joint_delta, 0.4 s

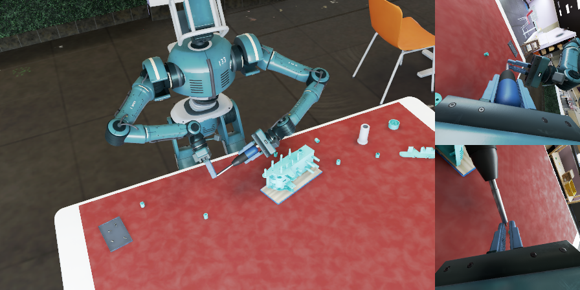R joints 85 44 -114 134 -156 72 31, 416 -114 154, 65 15 -74, 75 -28 60, 10. L joints 65 50 -84 107 -52 34 -18, 421 20 206, 1 -91 -41, -66 -32 68, 35. Torso joints 415. Base. Camera 1618 -460 1454, -71 22 -67, 36 93 -7

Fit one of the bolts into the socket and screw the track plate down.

R520565496522534470501501 L616541452540435556626465 T504
